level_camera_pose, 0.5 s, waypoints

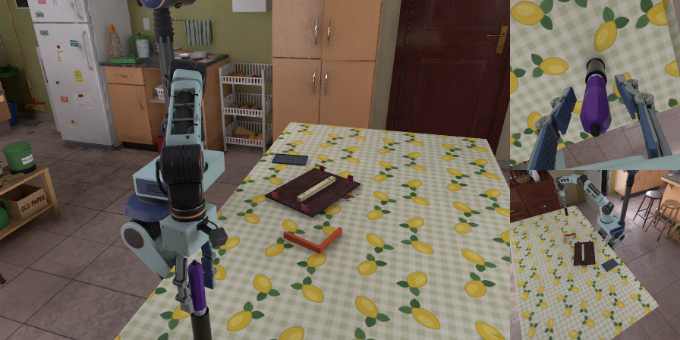R -129 561 612, 1 100 -1, -48 0 -88, 64. Base. Camera 726, -1 43 90, 100 3 0
R468640403501600499452500412064 B500500500

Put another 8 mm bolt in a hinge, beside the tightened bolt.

R468620403501600500452500412064
